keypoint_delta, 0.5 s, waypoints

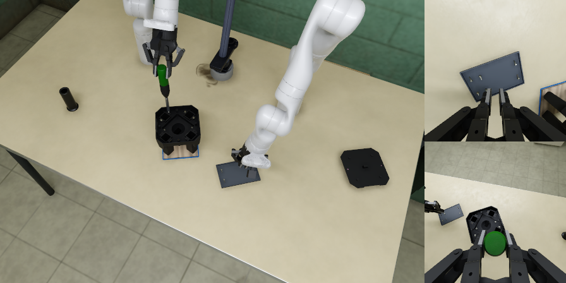R -155 882 804, -12 85 -51, -97 0 23, 31. L 120 1140 606, -18 98 8, -98 -19 9, 13. Camera 1987, 0 85 52, 100 -1 0

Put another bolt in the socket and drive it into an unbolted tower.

R500499500470500507530500493 L492522511546511473536499489
